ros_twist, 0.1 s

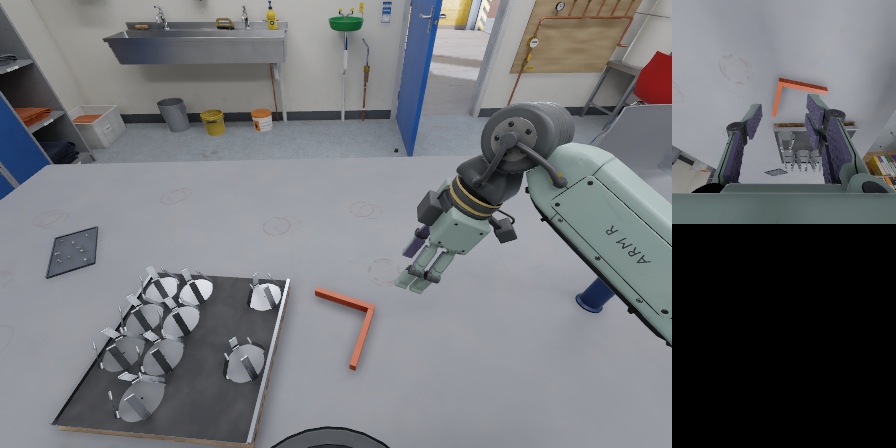R 546 -142 179, 10 31 -95, -98 21 -4, 56. Base. Camera 239 -4 550, 74 -3 -67, -4 -100 0

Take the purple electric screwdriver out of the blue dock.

twist: {linear: {x: -0.047, y: -0.208, z: 0.025}, angular: {x: 0.20, y: -0.04, z: -0.66}}
gripper: {position: 0.056}
cmd_vel: {linear: {x: 0.000, y: 0.000}, angular: {z: 0.00}}
